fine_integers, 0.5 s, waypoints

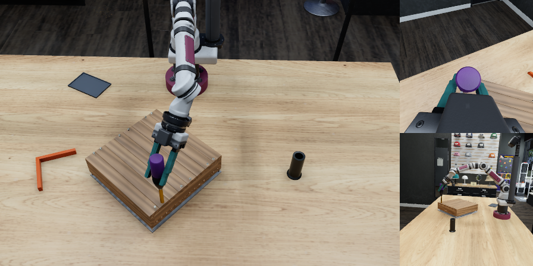R 631 -29 228, 54 -32 -78, -50 -87 1, 36. Camera 1241 123 1080, -67 -4 -74, -5 100 -1
63118,-2944,22849,27140,-7215,9514,3610

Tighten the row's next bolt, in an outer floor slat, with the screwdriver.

63124,-2956,22402,27201,-7246,9471,88
